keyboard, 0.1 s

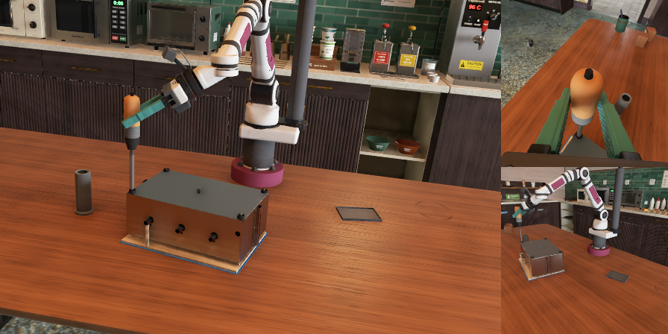R -245 302 1058, -83 54 -16, -19 0 98, 35. Camera 1355, 3 35 94, 100 -8 0

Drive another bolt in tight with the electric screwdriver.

> x11
